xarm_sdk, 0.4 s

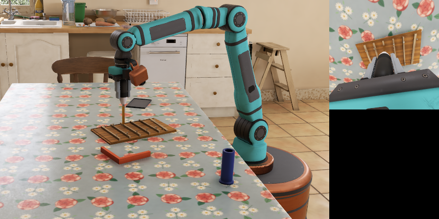R 775 -142 906, -1 1 -100, -99 13 1, 36. Base. Camera 1828 1266 1395, -64 -70 -30, -74 67 3
arm.set_servo_cartesian([775.3, -142.2, 905.9, 179.4, 0.4, -97.8])
arm.set_gripper_position(280)
base.move(0.0, 0.0, 0.0)

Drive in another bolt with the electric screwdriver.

arm.set_servo_cartesian([775.4, -142.5, 902.5, 179.4, 0.3, -97.8])
arm.set_gripper_position(203)
